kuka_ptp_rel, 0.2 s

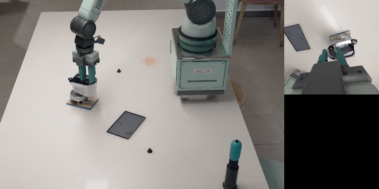R joints 0 45 25 106 -30 36 -17, 454 116 147, 0 0 -100, 87 -50 0, 32. Camera 282 1589 1091, -3 -82 -57, -100 4 -1

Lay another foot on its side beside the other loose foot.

PTP_REL {A1 -0.65, A2 -2.24, A3 -1.34, A4 0.65, A5 -1.57, A6 4.43, A7 -1.45}
GRIP(36.7)
